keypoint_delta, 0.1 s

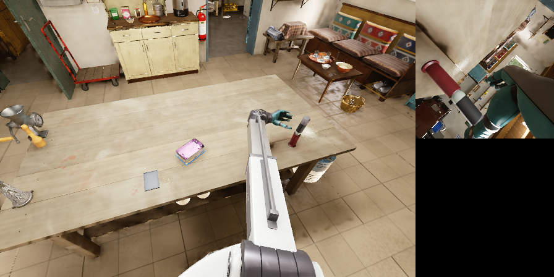R 479 742 811, 93 12 -36, 32 26 91, 93, tips 15 -9 122, 21 103 119, 4 105 123, -12 106 120, -29 101 99. Base. Camera 905, 0 73 68, 100 0 0

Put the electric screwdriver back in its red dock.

done
